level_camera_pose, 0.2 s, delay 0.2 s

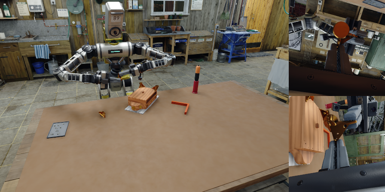R -180 442 1159, 94 17 28, 17 -98 5, 3. L -168 409 1204, -95 19 -26, 27 2 -96, 3. Base. Camera 1407, 0 44 90, 100 0 0
R455610540594517528517402505003 L458602551405519474527502404003 B500500500

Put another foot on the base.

R455610540594517528517401505018 L458602551405519474527502404000
